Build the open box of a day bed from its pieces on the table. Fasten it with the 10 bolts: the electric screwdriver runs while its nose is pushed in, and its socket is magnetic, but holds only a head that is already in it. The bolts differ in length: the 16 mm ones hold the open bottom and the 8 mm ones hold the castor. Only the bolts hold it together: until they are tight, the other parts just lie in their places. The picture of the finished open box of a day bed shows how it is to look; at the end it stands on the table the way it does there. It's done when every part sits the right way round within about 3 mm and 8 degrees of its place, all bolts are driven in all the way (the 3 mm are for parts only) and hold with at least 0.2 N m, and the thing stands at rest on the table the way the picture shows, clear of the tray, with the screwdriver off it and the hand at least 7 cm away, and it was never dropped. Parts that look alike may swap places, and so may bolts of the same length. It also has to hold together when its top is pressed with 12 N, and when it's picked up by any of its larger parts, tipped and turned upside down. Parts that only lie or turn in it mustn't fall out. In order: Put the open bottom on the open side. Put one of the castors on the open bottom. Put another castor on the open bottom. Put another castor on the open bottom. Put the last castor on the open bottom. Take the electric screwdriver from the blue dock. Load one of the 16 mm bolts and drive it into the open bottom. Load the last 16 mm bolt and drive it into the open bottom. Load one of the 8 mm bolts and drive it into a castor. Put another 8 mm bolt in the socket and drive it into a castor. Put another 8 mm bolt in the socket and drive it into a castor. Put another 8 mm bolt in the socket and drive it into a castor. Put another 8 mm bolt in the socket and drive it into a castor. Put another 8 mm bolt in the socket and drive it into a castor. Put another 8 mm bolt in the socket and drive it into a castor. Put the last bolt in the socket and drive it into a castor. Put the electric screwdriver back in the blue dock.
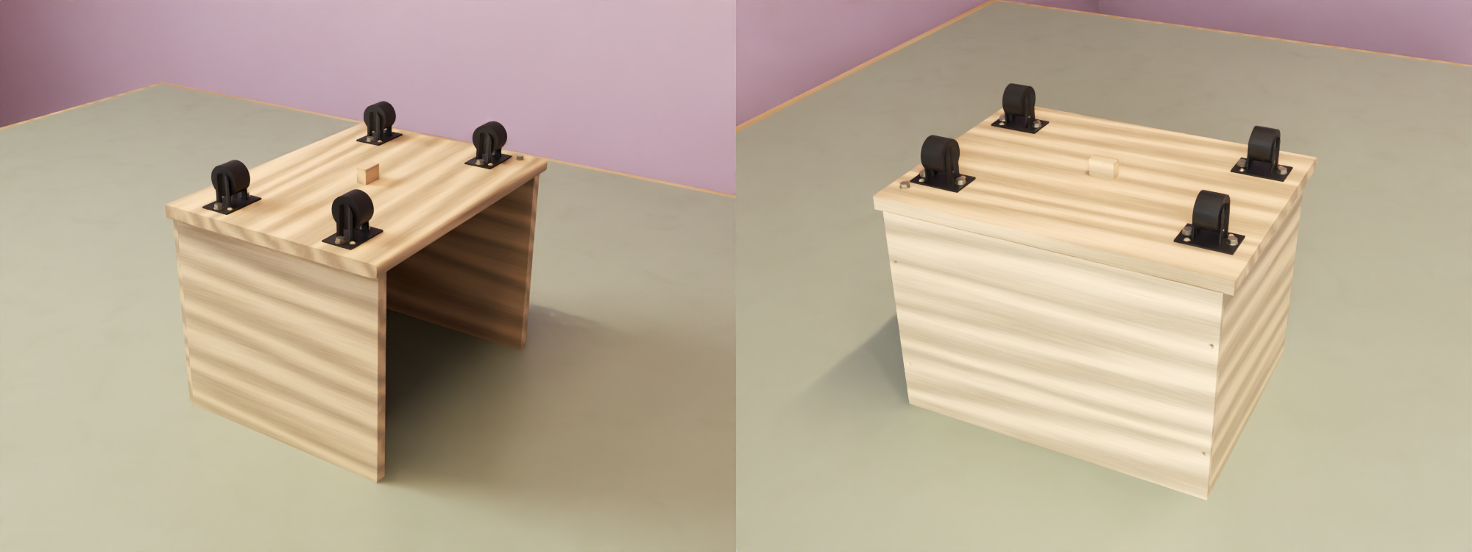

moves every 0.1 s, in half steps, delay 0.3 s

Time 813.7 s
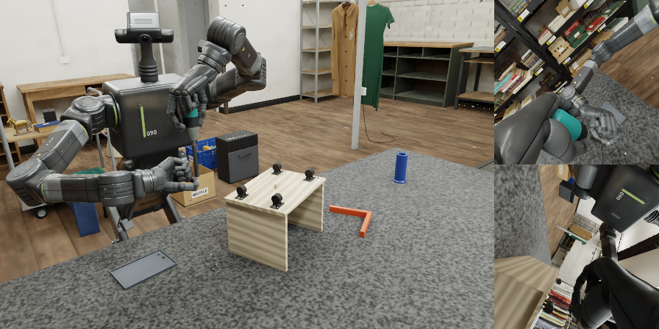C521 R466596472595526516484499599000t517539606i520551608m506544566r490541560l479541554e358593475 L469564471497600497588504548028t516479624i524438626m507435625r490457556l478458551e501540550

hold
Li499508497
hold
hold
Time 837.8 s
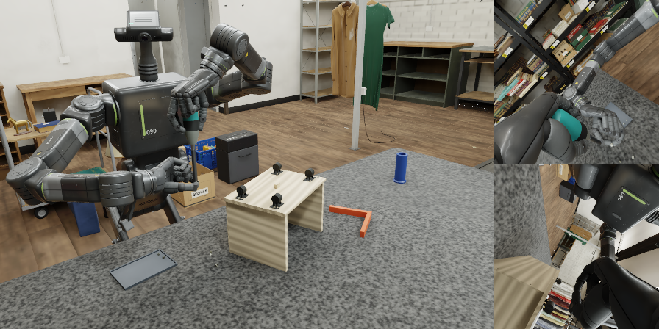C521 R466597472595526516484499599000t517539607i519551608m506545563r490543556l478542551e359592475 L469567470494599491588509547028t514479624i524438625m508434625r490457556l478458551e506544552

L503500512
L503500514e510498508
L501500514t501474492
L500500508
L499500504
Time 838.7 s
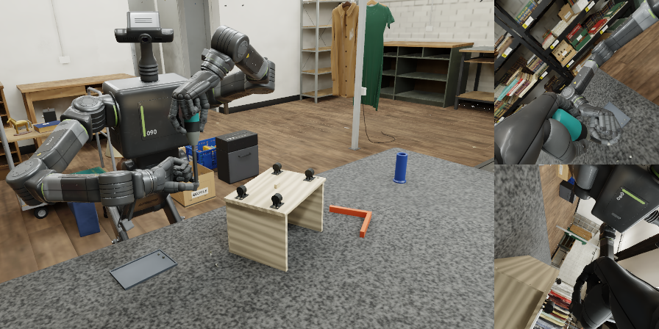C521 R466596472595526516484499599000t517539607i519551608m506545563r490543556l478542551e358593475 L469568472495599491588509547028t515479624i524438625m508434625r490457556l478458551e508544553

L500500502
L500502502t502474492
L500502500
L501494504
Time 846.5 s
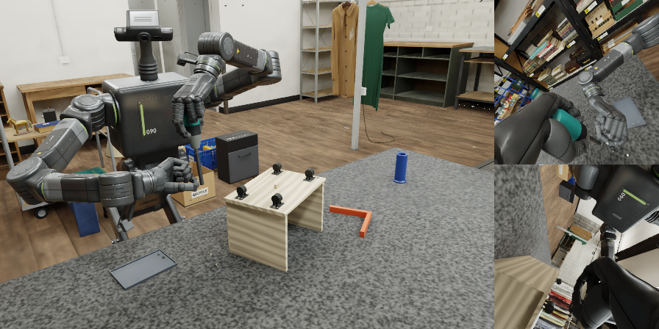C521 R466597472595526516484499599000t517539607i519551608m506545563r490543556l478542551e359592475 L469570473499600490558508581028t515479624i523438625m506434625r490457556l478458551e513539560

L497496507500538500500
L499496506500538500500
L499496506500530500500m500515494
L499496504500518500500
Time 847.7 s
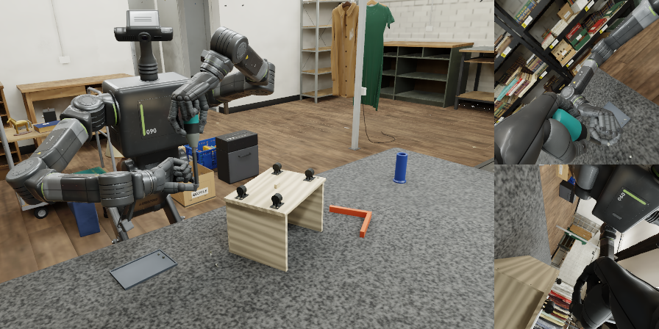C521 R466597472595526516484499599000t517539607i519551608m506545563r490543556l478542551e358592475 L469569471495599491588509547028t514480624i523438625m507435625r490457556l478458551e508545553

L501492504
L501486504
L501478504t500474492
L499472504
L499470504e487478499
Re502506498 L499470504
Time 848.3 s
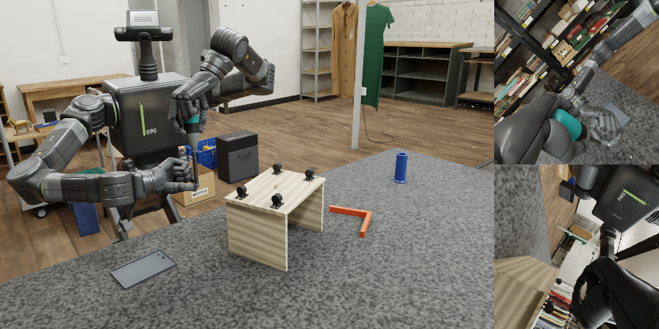C521 R466597472595526516484499599000t517539607i519551608m506545563r490543556l478542551e359592475 L469568471495599491588509547028t514480624i523438625m507435625r490457556l478458551e507545553

L499476504
Lm499515493
hold
hold
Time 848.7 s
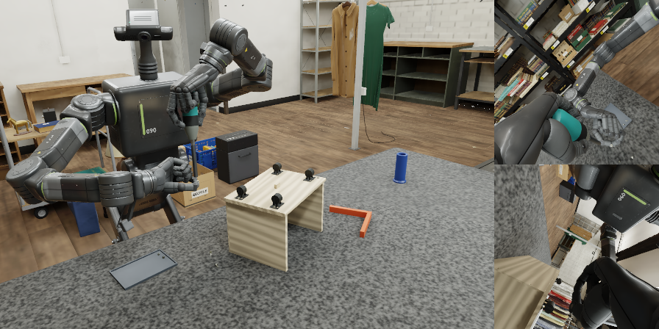C521 R466596472595526516484499599000t517539607i519551608m506545563r490543556l478542551e359592475 L469563471495599490588509547028t514479624i523438625m507434625r490457556l478458551e506541553

hold
Li499507498
hold
hold
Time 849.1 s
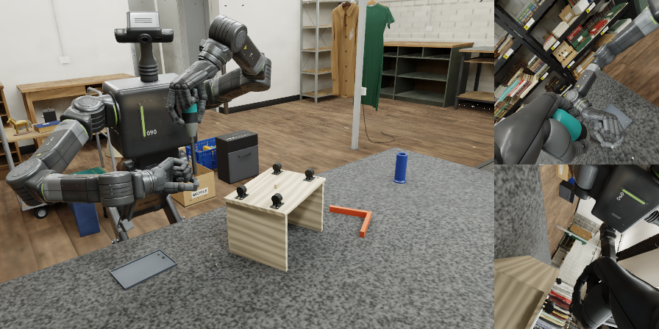C521 R466597472595526516484499599000t517539607i519551608m506545563r490543556l478542551e358593475 L468562471495599491588509547028t514479624i523438625m506434625r490457556l478458551e505542552

hold
hold
hold
hold
hold
hold
Lt501474492
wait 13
Lt501474493
hold
hold
hold
hold
hold
hold
R500498502504500501500
R500498502515502501500
R500498502523502501500
R500498502525502501500
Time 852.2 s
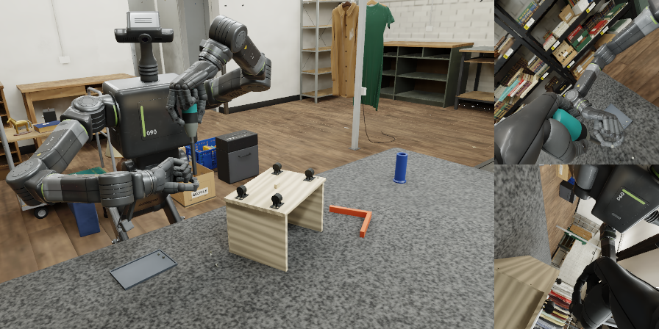C521 R466597472595526516484499599000t517539607i519551608m506545563r490543556l478542551e358593475 L468562471495599491588509547028t514479624i523438625m506434625r490457556l478458551e505542552

R500496502518500500500
R501498504510500500500
R501496504
hold
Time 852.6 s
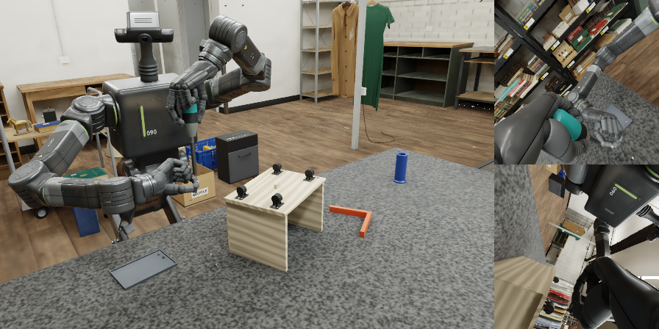C521 R466597472595524518485487598000t517539607i519551608m506545563r490543556l478542551e359595476 L468562471495599491588509547028t514479624i523438625m506434625r490457556l478458551e505542552

hold
hold
hold
hold
hold
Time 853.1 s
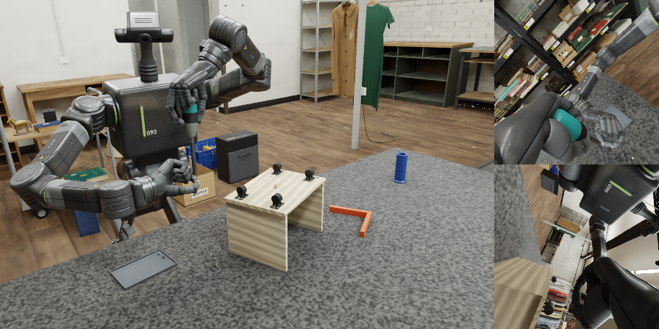C521 R466597472595523519485482597000t517539607i519551608m506545563r490543556l478542551e359596476 L468562471495599491588509547028t514479624i523438625m506434625r490457556l478458551e505542552

hold
hold
hold
hold
Ri503486489
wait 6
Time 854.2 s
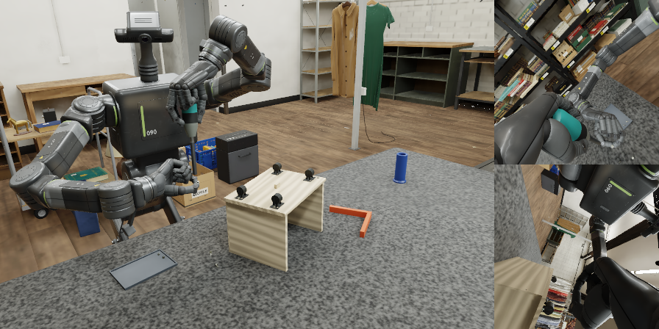C521 R466597472595523519485482597000t517539607i519551608m506545563r490543556l478542551e359596476 L468562471495599491588509547028t514479624i523438625m506434625r490457556l478458551e505542552

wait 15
L502498498
L504504491
L505508485
Rt502515490 L504512483
L502510481
L501510479i500507498
L501510479e472496486
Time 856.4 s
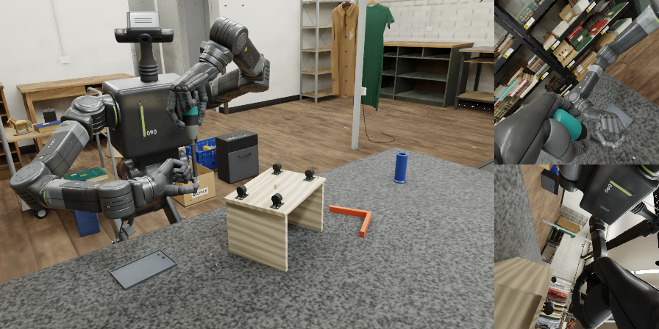C521 R466597472595523519485482597000t517539607i519551608m506545563r490543556l478542551e359596476 L469563469495599491588509547028t514479624i523438625m506434625r490457556l478458551e504542551

Re500500500 L502510481i499507498m499516493
L502504489e482494492
L502504498
hold
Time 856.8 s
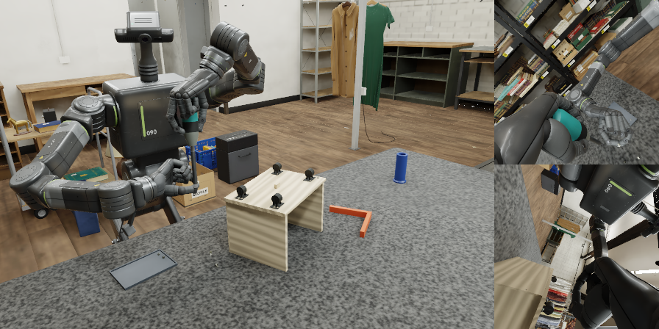C521 R466597472595523519485482597000t517539607i519551608m506545563r490543556l478542551e359596476 L469566464494599491588509547028t515479624i524438625m506434625r490457556l478458551e499543548

hold
hold
hold
hold
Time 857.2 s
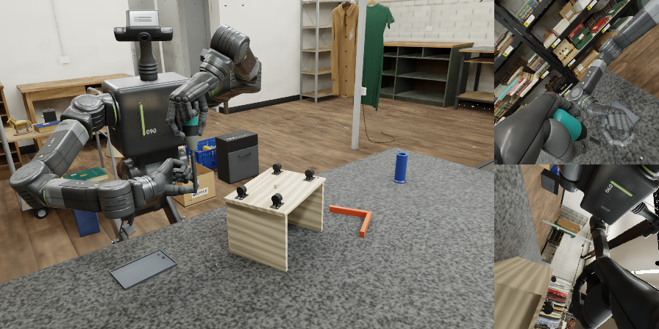C521 R466597472595523519485482597000t517539607i519551608m506545563r490543556l478542551e359595476 L469568462495599491588509547028t515479624i524438625m505434625r490457556l478458551e497542547

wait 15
Lm501516493
hold
hold
hold
L502496508
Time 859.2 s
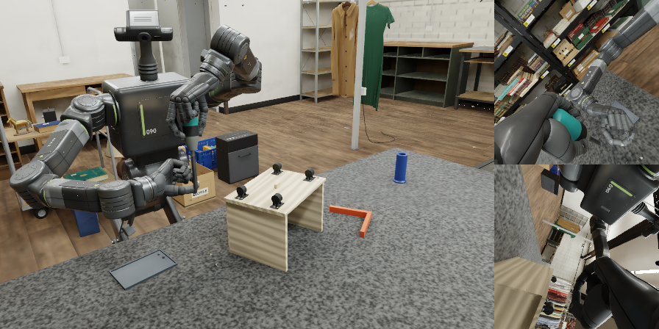C521 R466597472595523519485482597000t517539607i519551608m506545563r490543556l478542551e359595476 L469568462495599491588509547028t515479624i524438625m505434625r490457556l478458551e497542547

L503498512t501474492e510496506
Re500508498 L505500515
L505500515e516498509
L503502512
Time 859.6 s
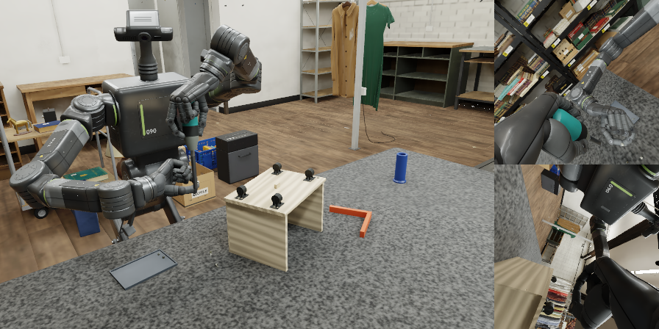C521 R466597472595523519485482597000t517539607i519551608m506545563r490543556l478542551e359595476 L469568463495599491588509547028t515479624i524438625m507434625r490457556l478458551e498542547

L501496506
L499502504
L500504502
L500502500
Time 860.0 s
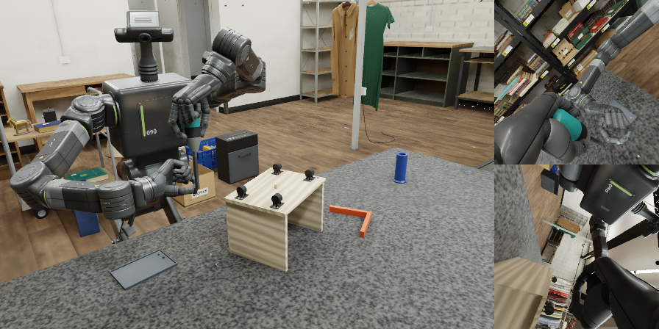C521 R466597471595523519485482597000t517539607i519551608m506545563r490543556l478542551e359595476 L470568464495599491588509547028t515479624i524438625m507434625r490457556l478458551e501542549

L500502502
L498502502
L498500502
L500500502
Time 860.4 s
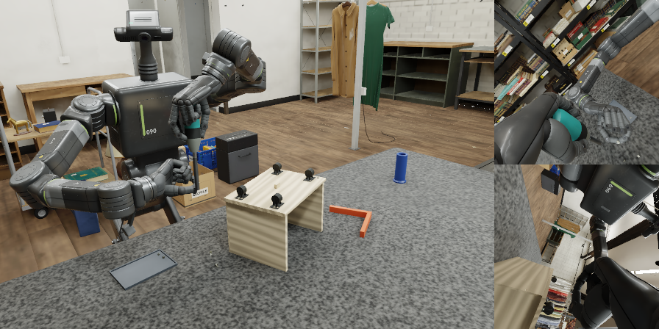C521 R466597472595523519485482597000t517539607i519551608m506545563r490543556l478542551e359595476 L470570464495599491588509547028t515479624i524438625m507434625r490457556l478458551e501543549

L500502502t502474493
L500502502
L500502502
hold
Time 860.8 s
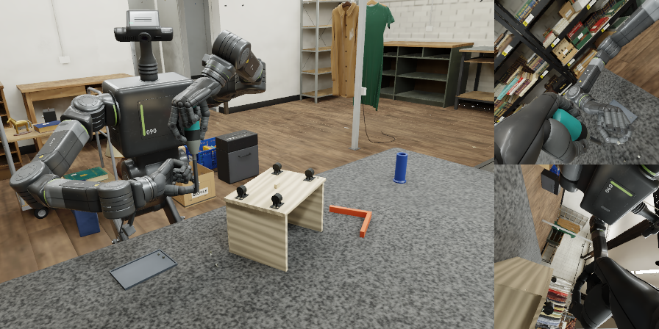C521 R466597472595523519485482597000t517539607i519551608m506545563r490543556l478542551e359595476 L470571464495599491588509547028t515479624i524438625m507434625r490457556l478458551e501543549

Lt501474492
hold
hold
hold
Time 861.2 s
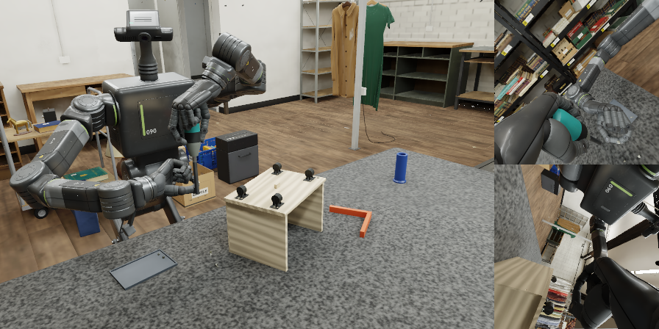C521 R466597472595523519485482597000t517539607i519551608m506545563r490543556l478542551e359595476 L470572463495599491588509547028t515479624i524438626m507434625r490457556l478458551e501544549

hold
L499490504
L499482504
L499474504
L499472504e483480498
Re500506498 L501472504
L501474504e481478498
L501484504
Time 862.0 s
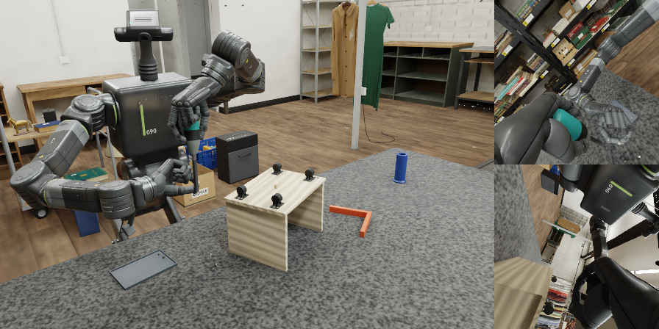C521 R466597472595523519485482597000t517539607i519551608m506545563r490543556l478542551e359595476 L470570463495599491588509547028t515479624i524438626m507434625r490457556l478458551e500543548

hold
hold
hold
hold
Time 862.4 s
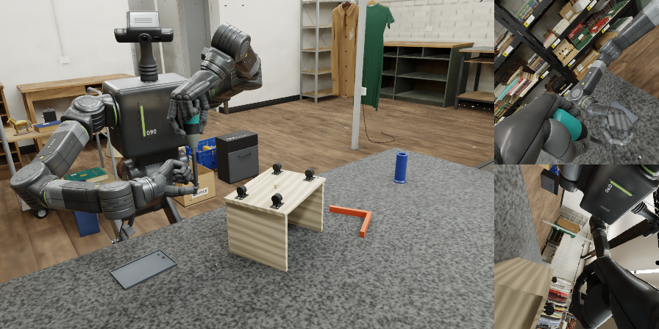C521 R466597471595523519485482597000t517539607i519551608m506545563r490543556l478542551e359595476 L470566463495599491588509547028t515479624i524438626m507434625r490457556l478458551e497539549

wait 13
Rt503515491
hold
hold
hold
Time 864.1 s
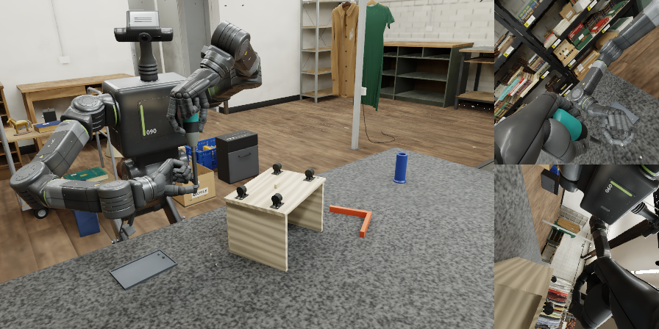C521 R466597472595523519485482597000t517539607i519551608m506545563r490543556l478542551e359595476 L470566463495599491588509547028t515479624i524438626m507434625r490457556l478458551e497539549

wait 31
Lm498516492
Ri503486490
hold
Lm500516493
hold
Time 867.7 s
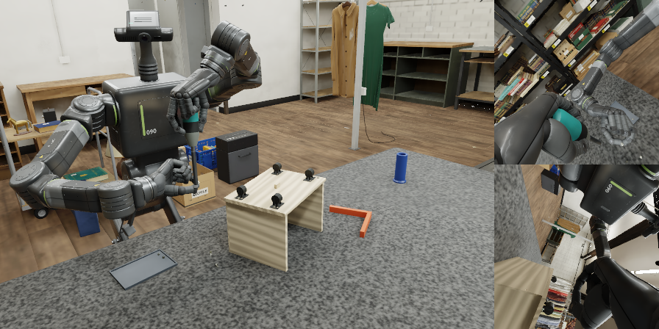C521 R466597472595523519485482597000t518539607i519551608m506545563r490543556l478542551e359595476 L470566463495599491588509547028t515479624i524438626m507434625r490457556l478458551e497539549

hold
hold
hold
hold
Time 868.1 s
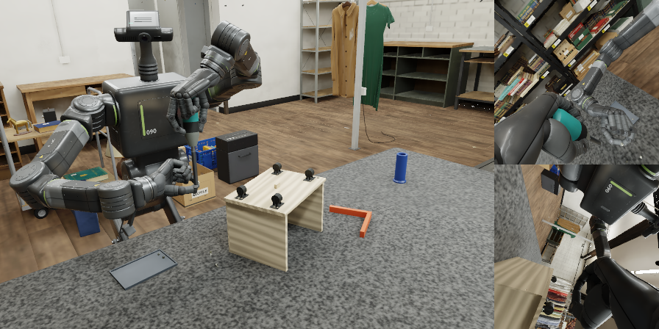C521 R466597472595523519485482597000t517539607i519551608m506545563r490543556l478542551e359595476 L470566463495599491588509547028t515479624i524438626m506434625r490457556l478458551e497539549

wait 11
Lt500474493
hold
hold
Lt500474492
hold
hold
hold
hold
hold
hold
hold
hold
hold
hold
R501482504 L501486506
R501456504 L501472506
R499446504 L507454511500498500500
R499464504 L519440520500496500500
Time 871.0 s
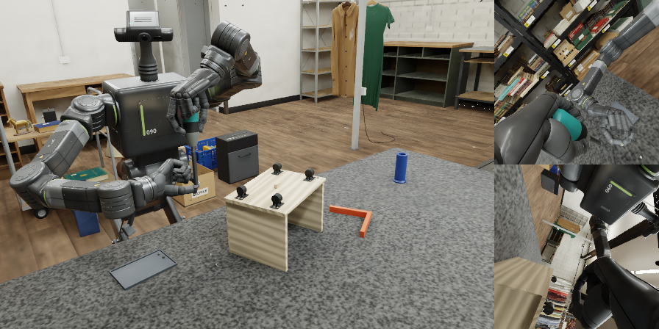C521 R466597472595523519485482597000t517539607i519551608m506545563r490543556l478542551e359595476 L470566463495599491588509547028t515479624i524438626m506434625r490457556l478458551e497539549

L523444521500494500500
L516466517
L521490520500494500500
L545500535502488500500e560498538
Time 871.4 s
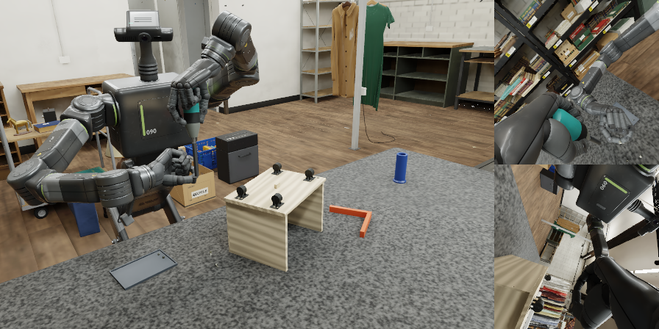C521 R466590472595523519485482597000t517539607i519551608m506545563r490543556l478542551e359593475 L471559464495599491587509548028t515479624i524438626m506434625r490457556l478458551e495536549

L575504553502478500500
L590508564502474500500
L593516565502472502500e589512576
L589516560502474502500
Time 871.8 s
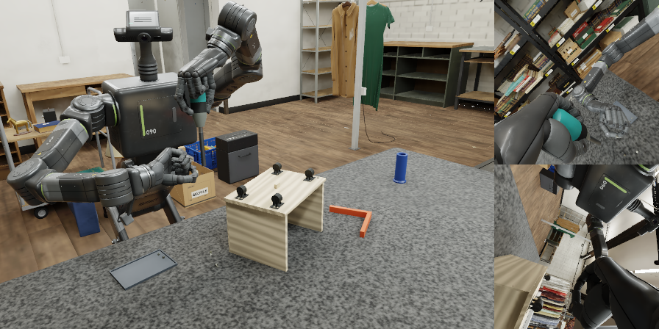C521 R466590471595523519485482597000t517539607i519551608m506545563r490543556l478542551e359593475 L476555468495599491585509553028t515479624i524438626m506434625r490457556l478458551e501534553

L589516558502472502500
L588514562502472502500e560510577
L591516566504472501500
L593516567504474501500
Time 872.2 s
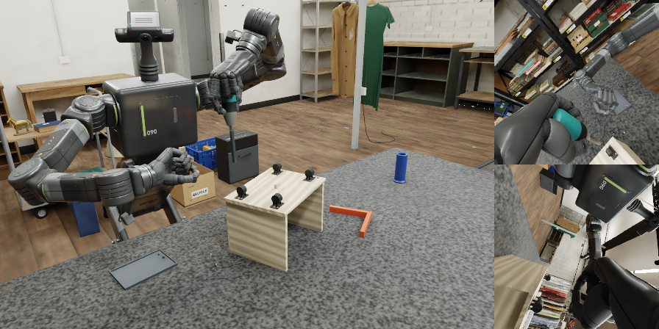C521 R466590472595524519485482597000t517539607i519551608m506545563r490543556l478542551e359593475 L494559481496600492574508567028t515479624i524438626m506434625r490457556l478458551e518536568

L595516565502474502500e542514577
L593516565502474502500
L591514566502472502500
L589514566504472501500t499474492
